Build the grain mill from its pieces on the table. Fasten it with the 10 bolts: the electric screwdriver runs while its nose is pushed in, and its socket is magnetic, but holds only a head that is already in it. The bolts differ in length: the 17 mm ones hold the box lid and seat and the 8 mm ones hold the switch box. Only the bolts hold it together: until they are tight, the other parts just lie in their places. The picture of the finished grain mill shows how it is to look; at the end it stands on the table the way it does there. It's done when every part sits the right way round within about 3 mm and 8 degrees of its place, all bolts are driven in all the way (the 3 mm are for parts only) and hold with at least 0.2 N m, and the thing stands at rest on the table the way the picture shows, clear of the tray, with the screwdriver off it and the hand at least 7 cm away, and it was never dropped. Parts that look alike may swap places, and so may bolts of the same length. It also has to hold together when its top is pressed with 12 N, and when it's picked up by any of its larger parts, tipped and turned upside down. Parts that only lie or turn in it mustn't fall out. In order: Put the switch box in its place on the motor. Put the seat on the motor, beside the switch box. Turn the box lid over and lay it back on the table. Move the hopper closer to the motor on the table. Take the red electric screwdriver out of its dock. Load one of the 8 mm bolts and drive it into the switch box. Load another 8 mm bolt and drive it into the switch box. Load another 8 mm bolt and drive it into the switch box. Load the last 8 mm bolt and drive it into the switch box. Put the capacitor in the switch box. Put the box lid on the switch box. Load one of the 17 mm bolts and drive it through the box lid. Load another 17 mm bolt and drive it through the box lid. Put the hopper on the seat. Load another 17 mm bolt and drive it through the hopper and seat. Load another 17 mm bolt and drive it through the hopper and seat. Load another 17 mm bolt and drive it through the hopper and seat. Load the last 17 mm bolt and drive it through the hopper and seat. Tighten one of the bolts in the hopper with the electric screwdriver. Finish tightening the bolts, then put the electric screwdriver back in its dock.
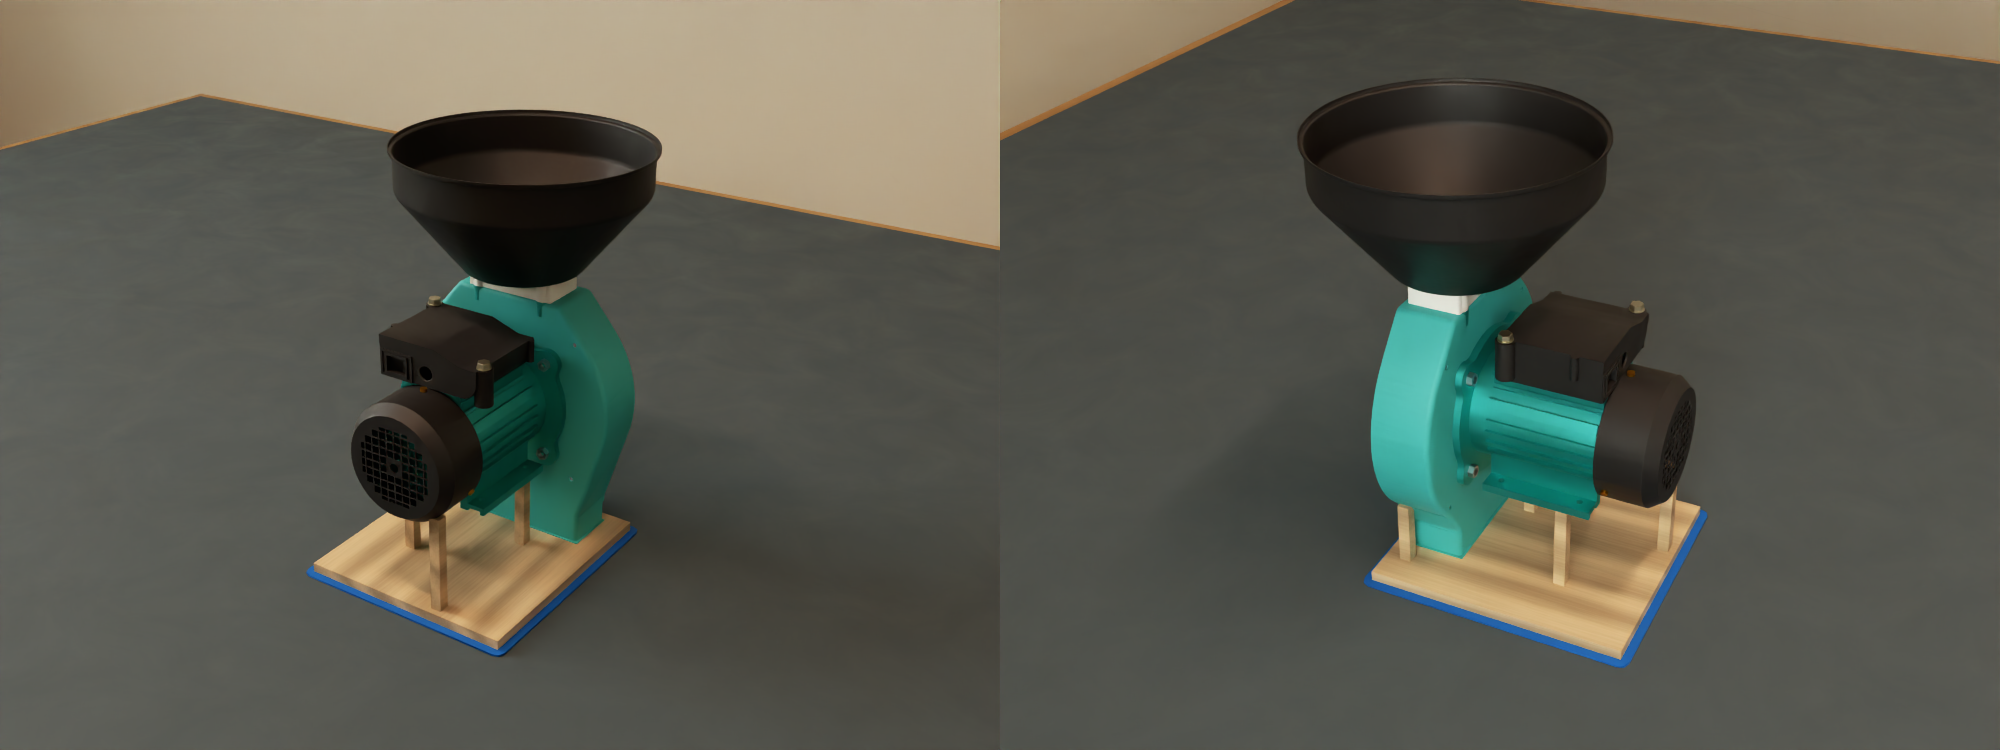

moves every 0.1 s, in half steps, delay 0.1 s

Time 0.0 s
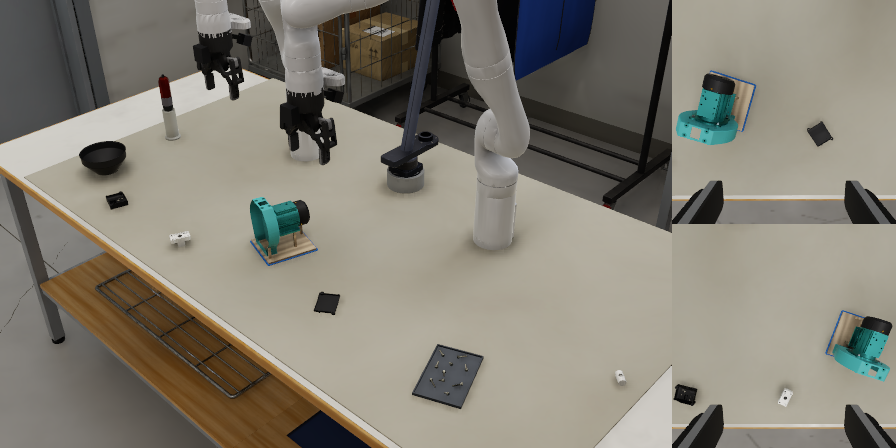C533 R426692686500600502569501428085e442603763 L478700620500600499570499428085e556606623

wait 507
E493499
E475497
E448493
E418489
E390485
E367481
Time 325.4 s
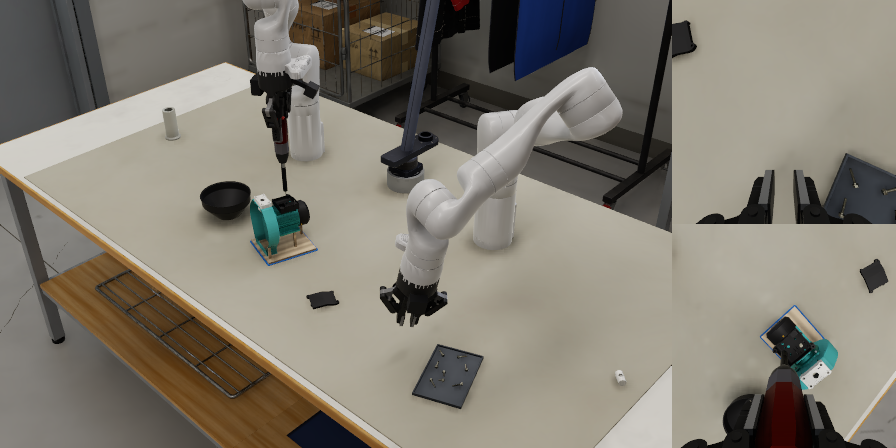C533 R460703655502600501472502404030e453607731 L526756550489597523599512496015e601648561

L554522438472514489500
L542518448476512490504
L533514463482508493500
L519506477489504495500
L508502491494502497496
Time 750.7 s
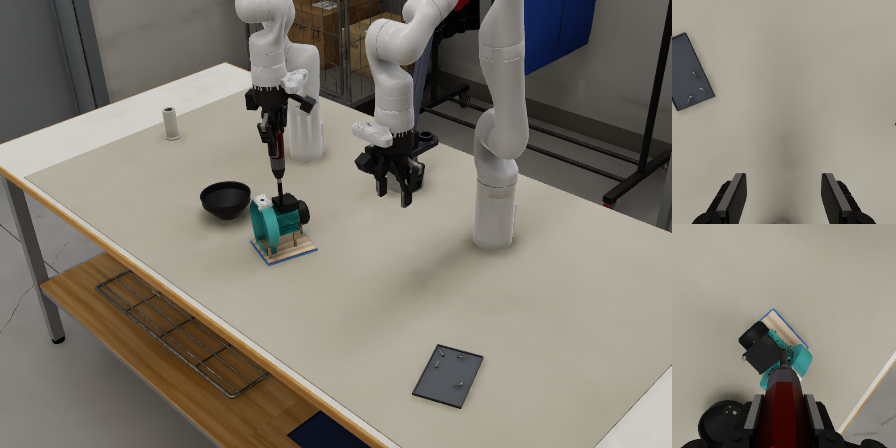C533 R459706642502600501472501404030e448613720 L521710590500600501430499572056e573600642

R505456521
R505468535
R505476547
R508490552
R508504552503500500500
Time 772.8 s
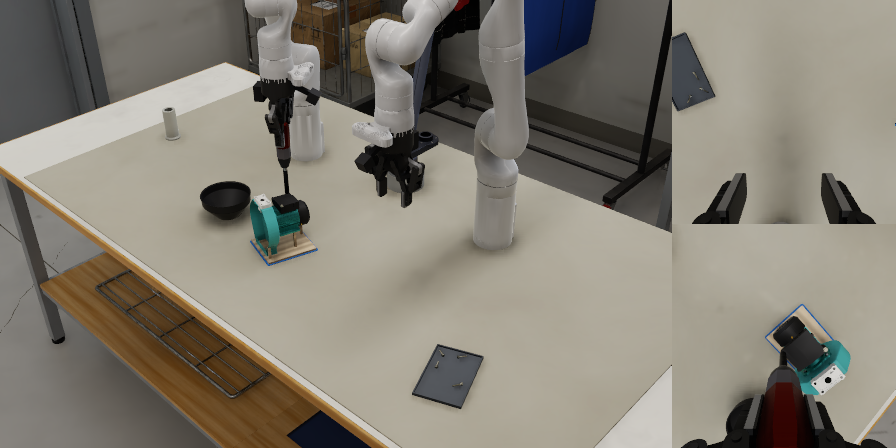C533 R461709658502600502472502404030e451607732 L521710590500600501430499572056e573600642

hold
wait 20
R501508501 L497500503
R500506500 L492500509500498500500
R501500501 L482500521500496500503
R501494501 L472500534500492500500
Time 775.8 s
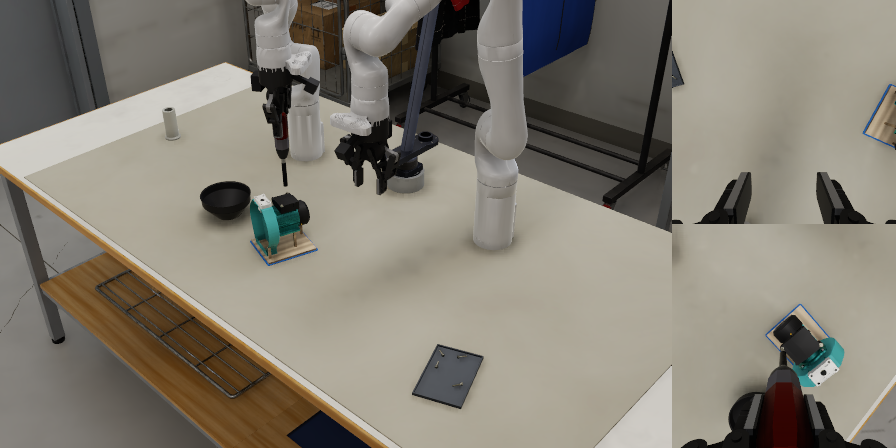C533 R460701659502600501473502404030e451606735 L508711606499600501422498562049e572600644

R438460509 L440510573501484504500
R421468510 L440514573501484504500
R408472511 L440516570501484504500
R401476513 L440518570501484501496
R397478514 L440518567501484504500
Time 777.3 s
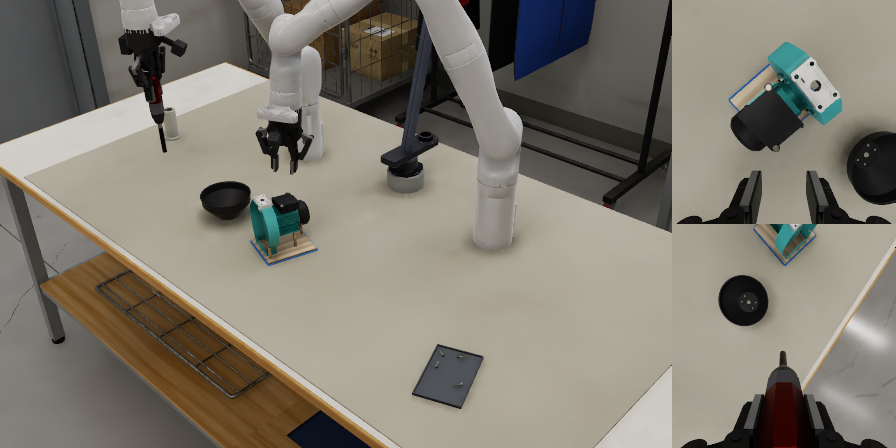C533 R387682668502600501473502404030e428612736 L460730662491600501403491522030e537611658

R431488508 L436548572501484504500
R446488506 L440548570501484504500
R463492506 L444548563501484504496
R483496503499500501500 L449544562503486503500
L455536549503488503500
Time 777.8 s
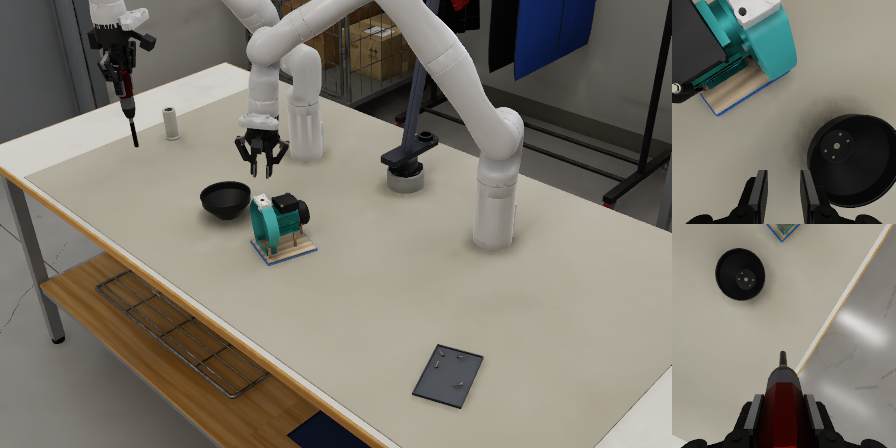C533 R373679671503600501472502404030e418619731 L444743680488599501401488508025e522622670

L465526539501492504500
L479518527501494504500
hold
hold
hold
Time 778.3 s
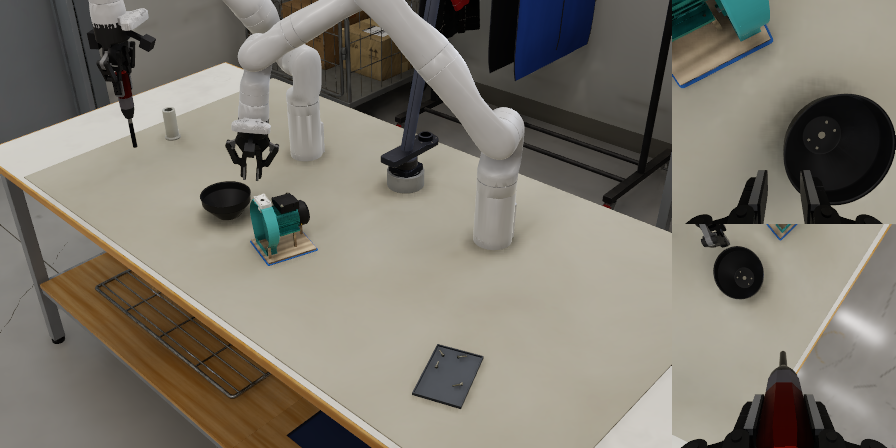C533 R373679671502600501472501404030e419619732 L438748687487599501401486501025e516629676

hold
hold
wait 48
L499502501
L499508501
L497518500
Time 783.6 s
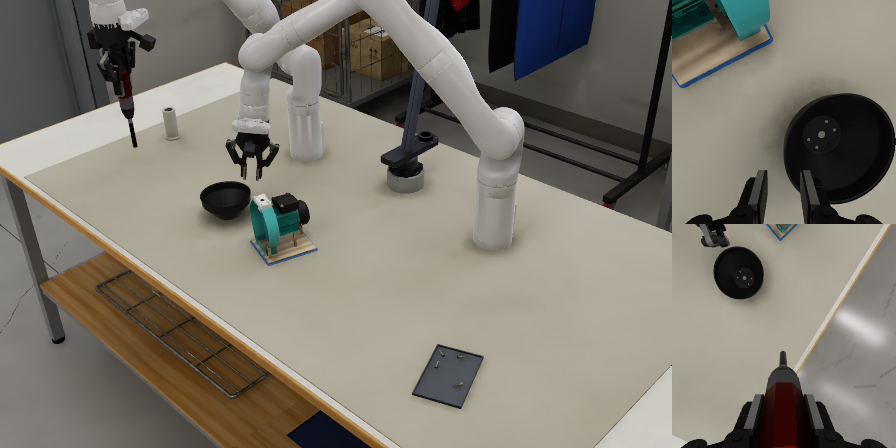C533 R373679671502600501472501404030e419619732 L438748687486599501401486501025e516629676

L497530500
L494538500
L494542500501500499500
L494540500
L496536499
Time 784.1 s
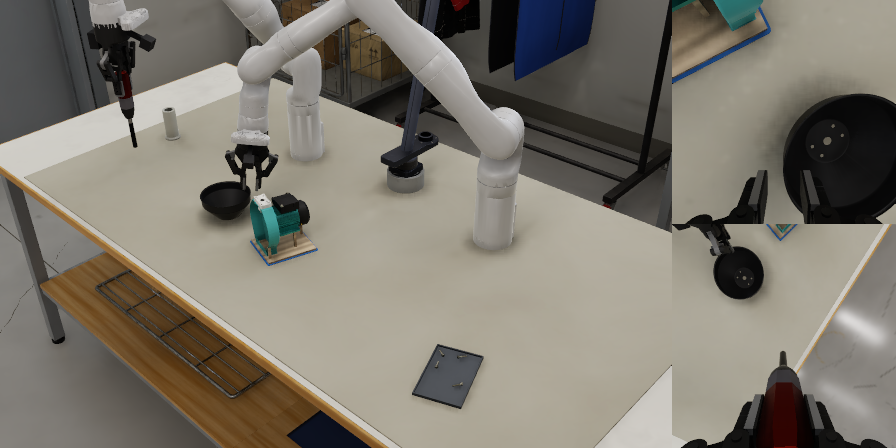C533 R373679671502600501472501404030e419619732 L437757687487599502401487501025e512633677

L496526501
L497518500
L500510500500500500475
L500504500
hold
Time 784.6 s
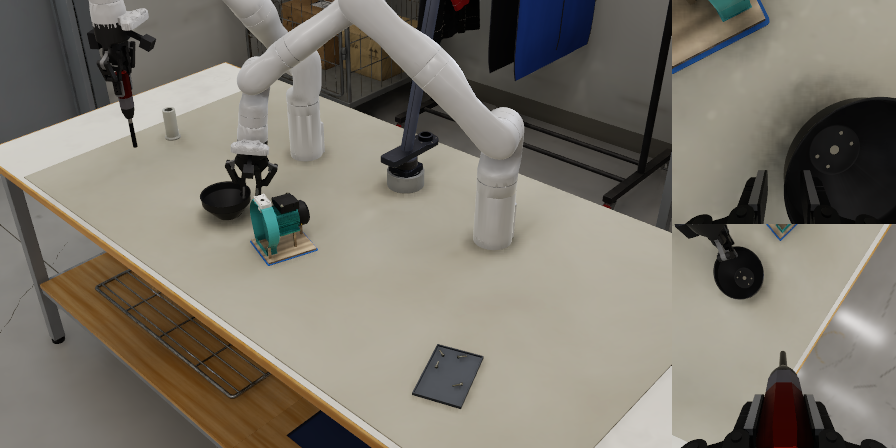C533 R373679671502600501472501404030e419619732 L436762687487599502401487501024e509636678

hold
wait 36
L500498500
L500494500
L500488500
L500474497501498501500
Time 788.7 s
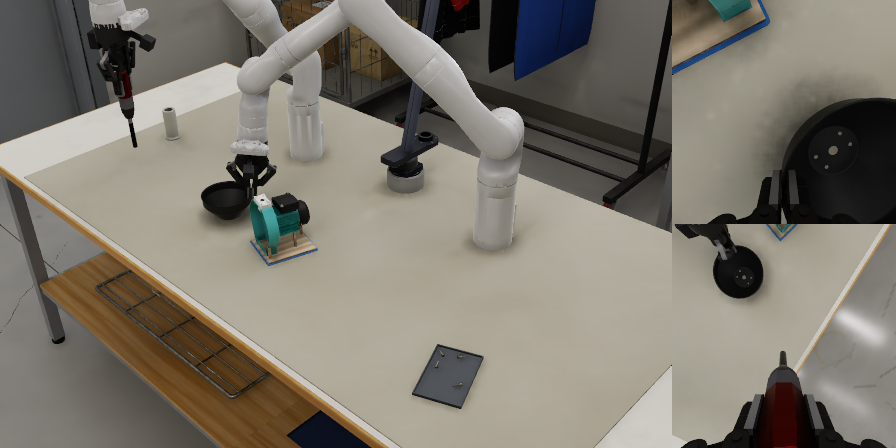C533 R373679671502600501472501404030e419619732 L436762687487599502401487502003e509636678

L503460494500494500500
L508440489500486500500
L513426484500480500500
L515416476501468499500
L521416467501460496500
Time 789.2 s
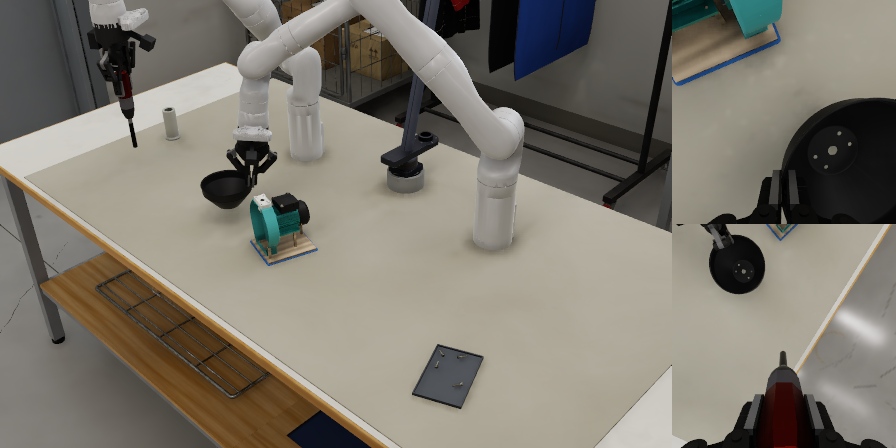C533 R373679671502600501472501404030e419619732 L438750685487599501401487492003e515630677

L524418464501452496500
L523422461500448497500
L526432459500448497500
L526436459501448499500
L526444459501448499500
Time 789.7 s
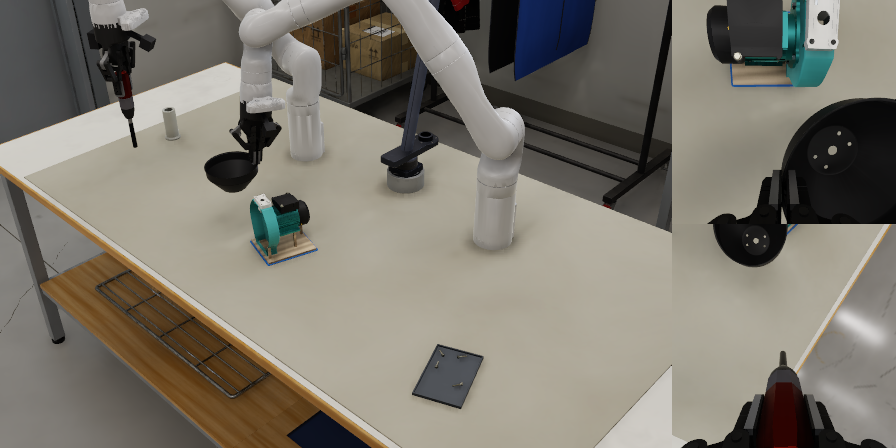C533 R373679671502600501472501404030e418619732 L444729676489599497413489452003e525622675

L528454457499446499500
L526464459499446499500
L526472461499448499500
L522488463499454499500
L519504469497460500500
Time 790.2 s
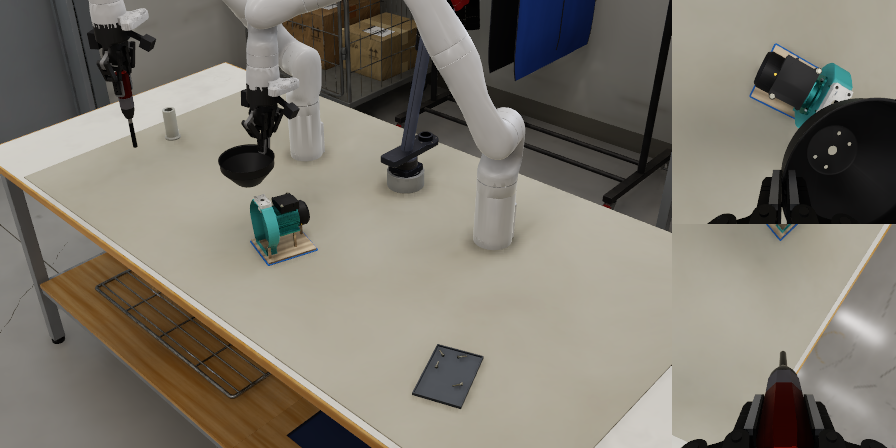C533 R373679671502600501472501404030e419619732 L451718666492599493445490417003e531617675

L514512477497470500500
L508516483499480501500
L504520487500488500500
L503522494500494500500
hold
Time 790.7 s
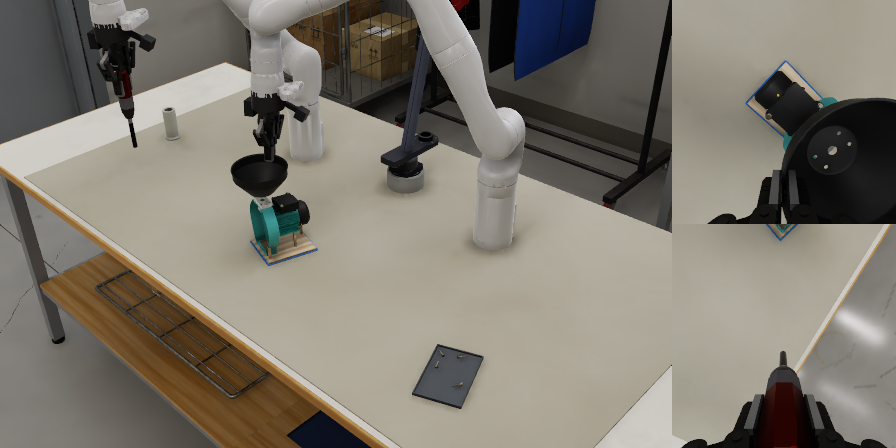C533 R373679671502600501472501404030e419619732 L454721660495599490468489406003e531617676

hold
hold
hold
hold
L500500500
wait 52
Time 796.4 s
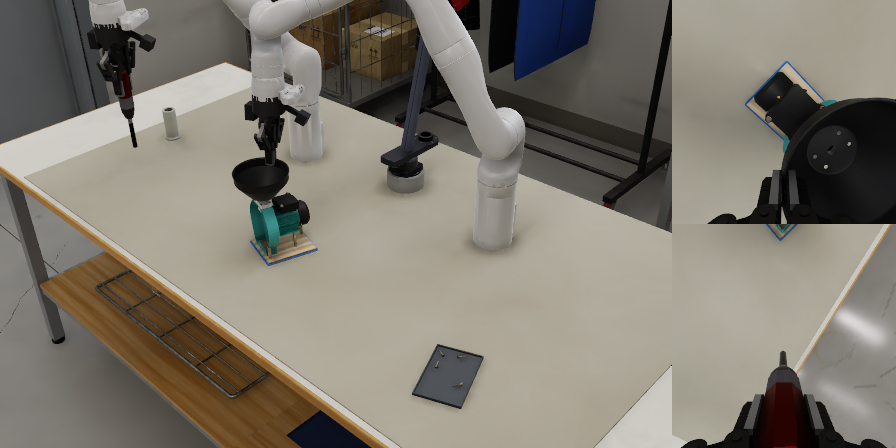C533 R373679671502600501472501404030e419619732 L454722660495599490468489406003e531617676

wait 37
L500500500
L499502499
L497506500497500500500
L497510500
L497510503497500500500
L499510501
L500510500497500500500
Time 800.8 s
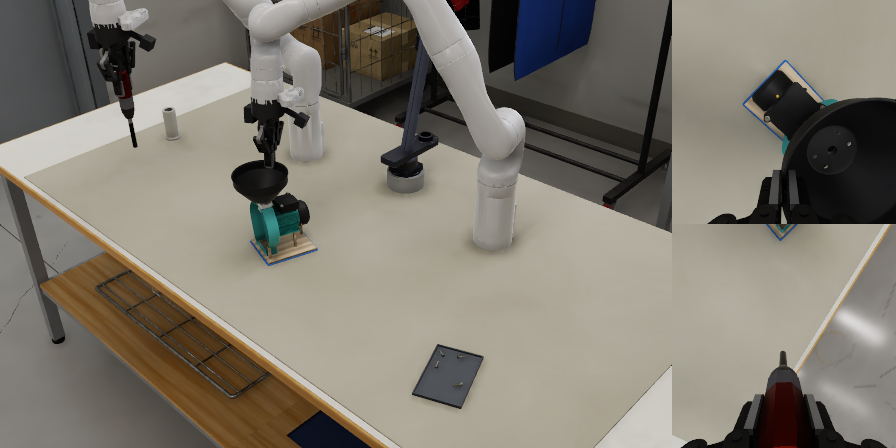C533 R373679671502600501472501404030e419619732 L454724660495599489468488406003e530618677

L500508500
L500506500
hold
L500502500
hold
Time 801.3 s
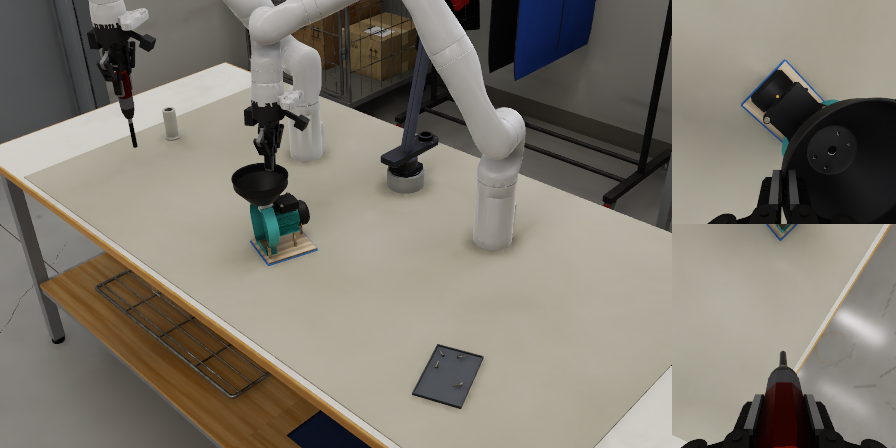C533 R373679671502600501472501404030e419619732 L454726660495599488468487406003e530619678

hold
hold
hold
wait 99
L500502500500500500514
L500502500500500500506
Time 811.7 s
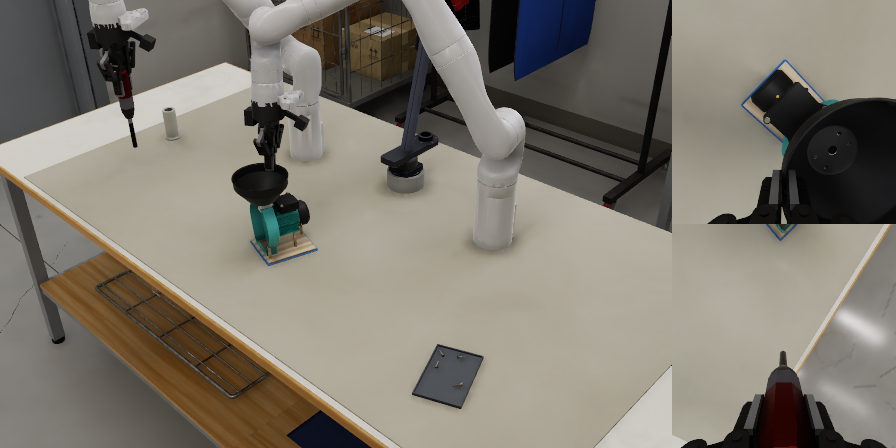C533 R373679671502600501472501404030e419619732 L454726660495599488468487406003e530619678

hold
L500500500
hold
hold
hold
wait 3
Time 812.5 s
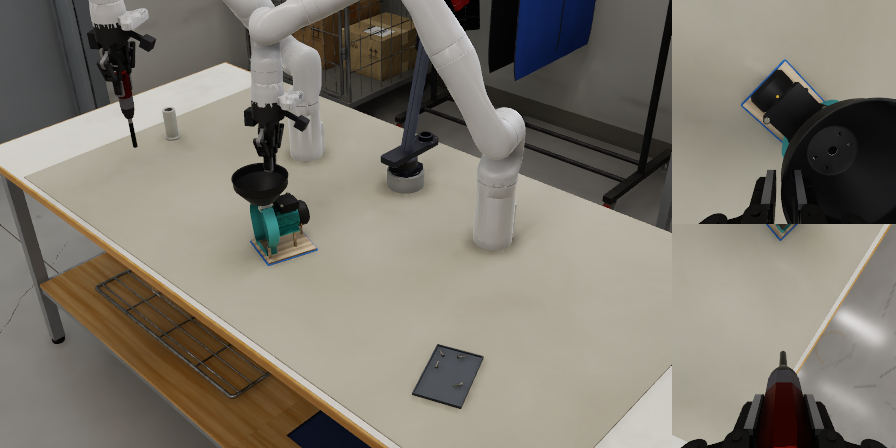C533 R373679671502600501472501404030e419619732 L454726660495599488468487406012e530619678

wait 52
L500496500
L500488500
L500478500
L501470499
L507464493500498500500
L513460484
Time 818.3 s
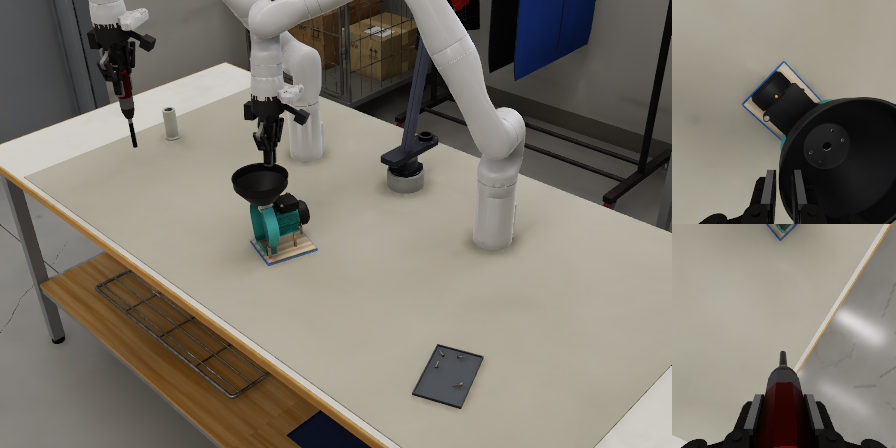C533 R373679671502600501472501404030e419619732 L454721660495599488468487406012e531618677

L524466470501496499500
L533476457503496500503
L543492439503494500500
L549504430503494500496
L554510421501492499500
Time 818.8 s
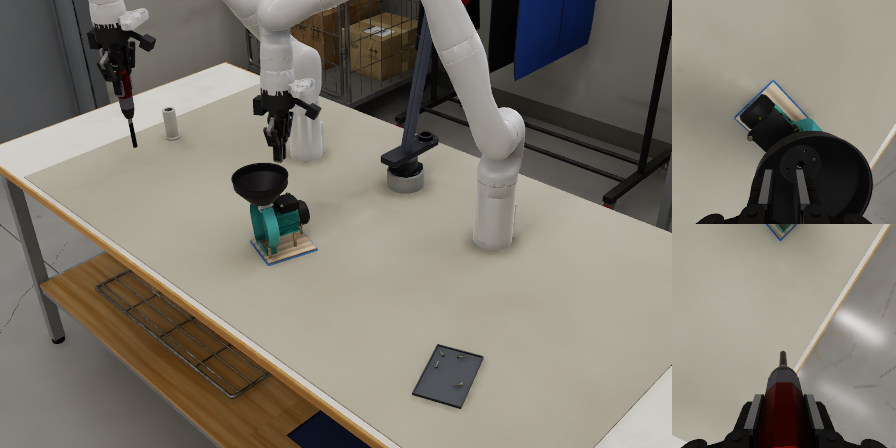C533 R373679671502600501472501404030e419619732 L462716649495599489472488405015e538613672

L557512419503492500500
L557514419503492500506
L555514420501492501514
L554512421500492500500
L554512419501492499500
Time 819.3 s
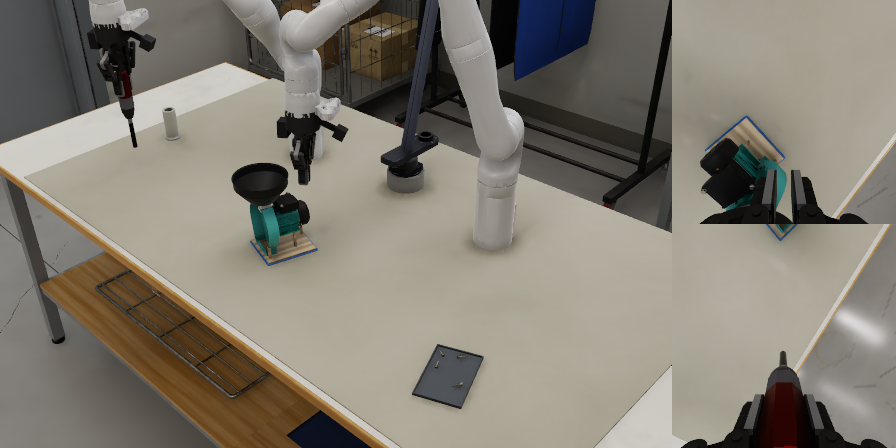C533 R373679671502600501472501404030e419619732 L476719628495599491479490403020e545608662

L553514420503492500484
L553518420501492501500
L554520421501492499500
L555520420501492499500
L555522420501492499500
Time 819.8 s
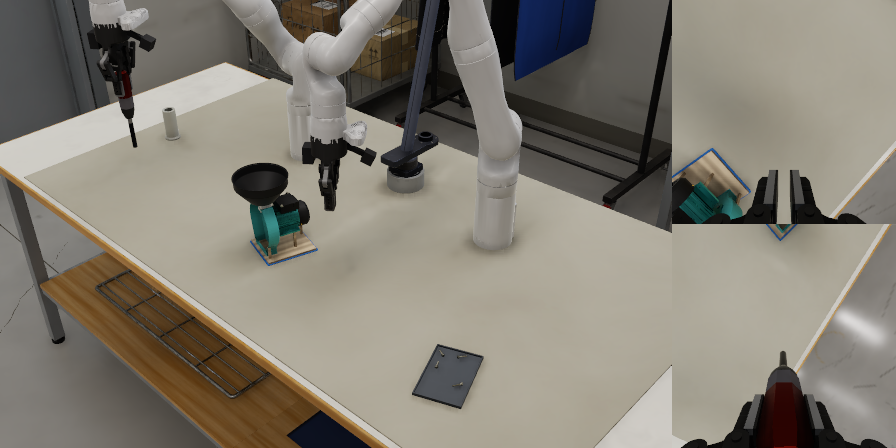C533 R373679671502600501472501404030e419619732 L490723607497600493486492401010e548606654

L554524421501490501500
L554528421503492500500
L553528420501492499500
L555530417501492499503
L557532419501492501500
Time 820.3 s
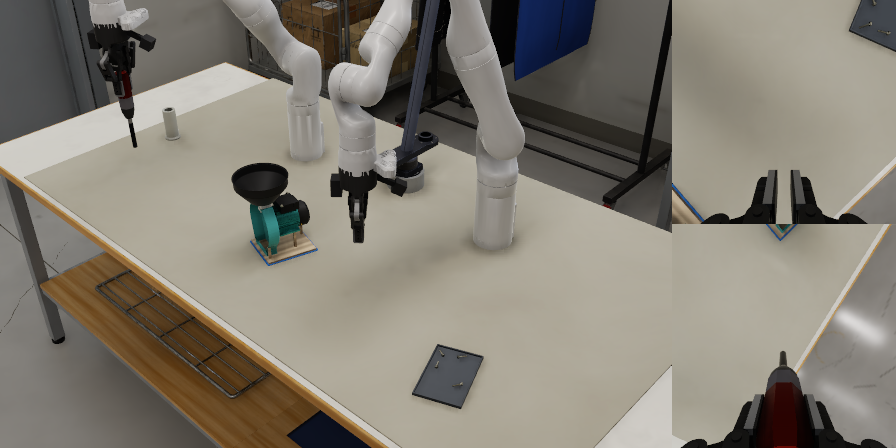C533 R373679671502600501472501404030e419619732 L504730587498600495493495400010e545607645

L558534417501492501500
L555536420501492499495
L553536420501492499500
L553538423500492500500
L554538421500492500505
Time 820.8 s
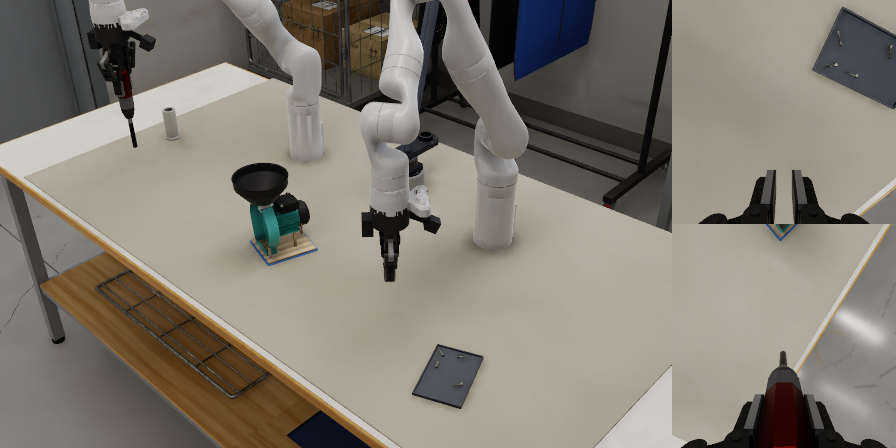C533 R373679671502600501472501404030e419619732 L519740566498600497500497400007e538612630

L557540421501492501500
L555538417501492501500
L555540420501492499500
L554542421501492499500
L557544421501492501500
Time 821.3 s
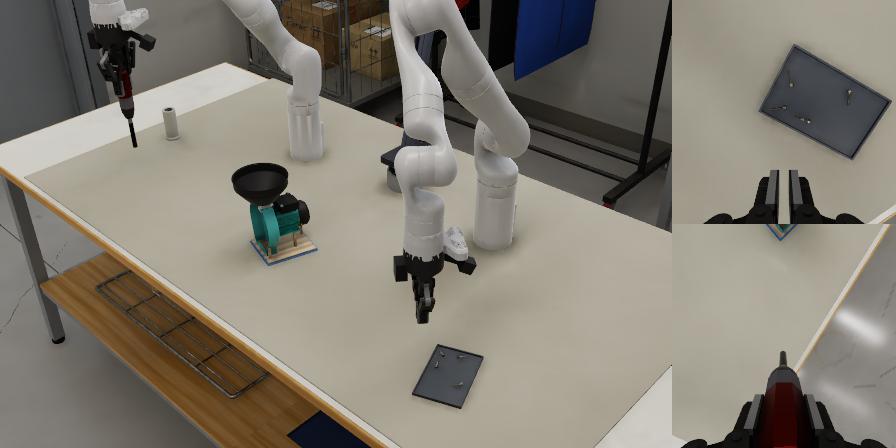C533 R373679671502600501472501404030e419619732 L533750545499600498507498400007e535620609

L553542426500492500500
L543540436500492500500
L530534449
L526524459500496500500
L514512477
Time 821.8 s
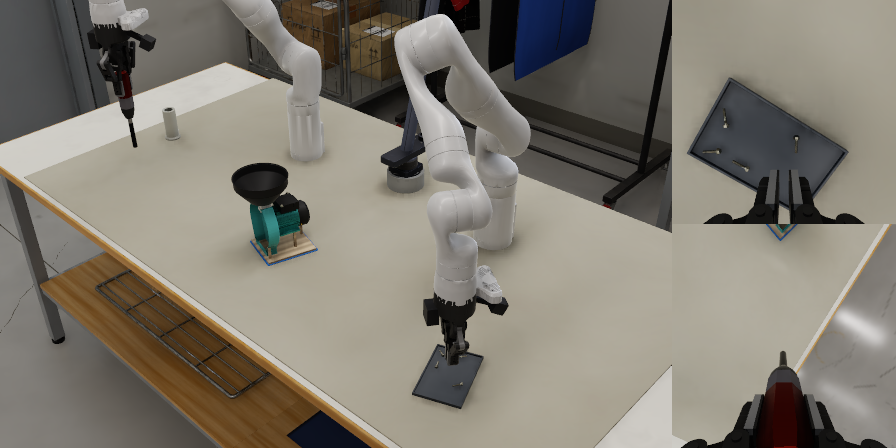C533 R373679671502600501472501404030e419619732 L545761527499600500513500401007e536632588

L506506491
hold
L500500500
hold
hold
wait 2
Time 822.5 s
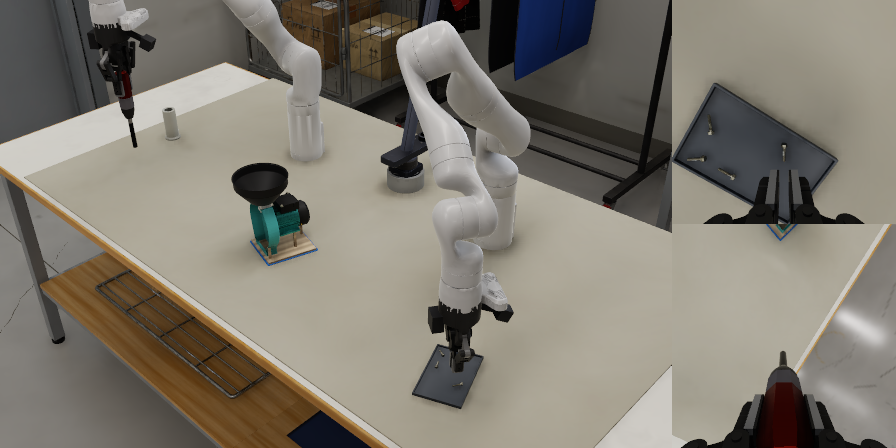C533 R373679671502600501472501404030e419619732 L546762526499600500514500401007e537633587

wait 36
L500502500
L500508500
L499516501
L499522501
L497526500
L499530499
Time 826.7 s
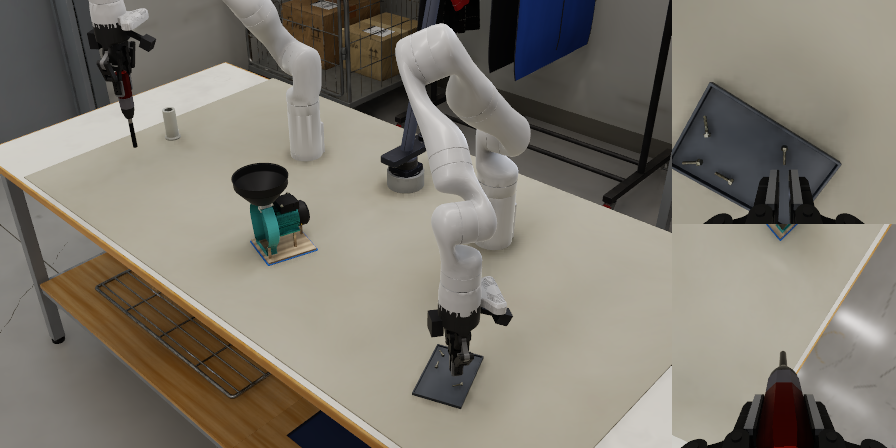C533 R373679671502600501472501404030e419619732 L546764526499600500514500401007e536634586

L499530501
L500526500
L500520500
L500516500
L499510501
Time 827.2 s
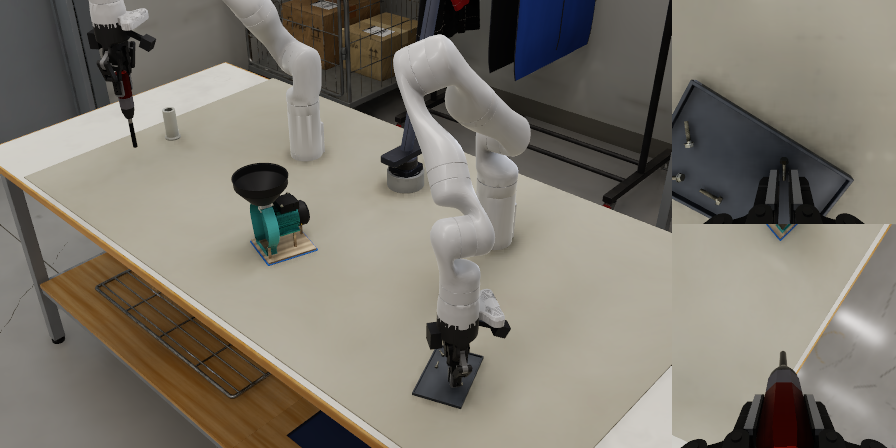C533 R373679671502600501472501404030e419619732 L545771526499600500514500401007e535638583

L500506500500500500493
L500504500
hold
hold
hold
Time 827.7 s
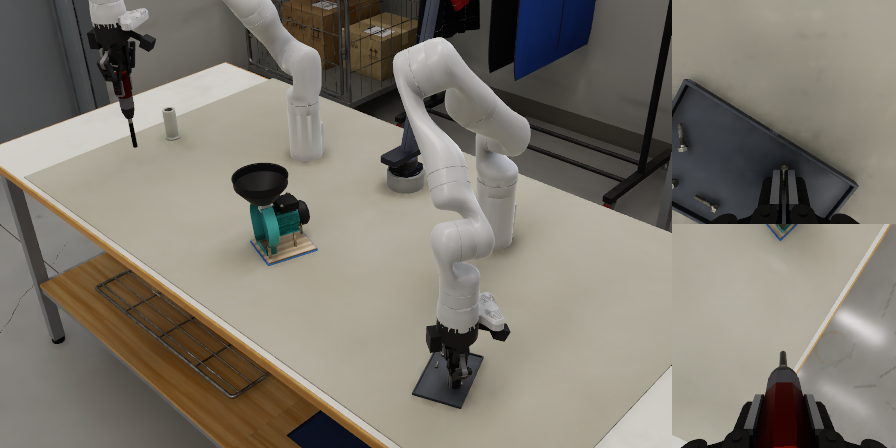C533 R373679671502600501472501404030e419619732 L545773526499600500514500401002e535639582

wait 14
R501498499
R507496496 L500496500
R514494494 L500492503500502500500
R530490487 L497482503501506501500
R542486480 L493476507503512503500
